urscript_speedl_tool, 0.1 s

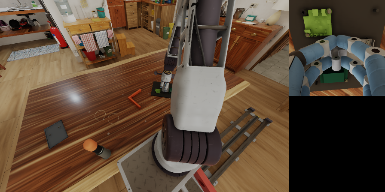R 155 547 563, -2 100 9, 19 -8 98, 0, tips 18 -5 146, 18 5 146, -18 10 147, -18 -13 147. Base. Head -34 50. Camera 1356, 0 77 64, 100 0 0

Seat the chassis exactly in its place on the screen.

speedl(in_tool([0.000, 0.000, 0.000, 0.00, 0.00, 0.00]), a=5)
rq_move(255)
set_thumb([0.000, 0.000, 0.000])
set_index([0.000, 0.000, 0.000])
set_middle([0.000, 0.000, 0.000])
set_ring([0.000, 0.000, 0.000])
set_base([0.000, 0.000, 0.00])
set_head([0.00, 0.00])
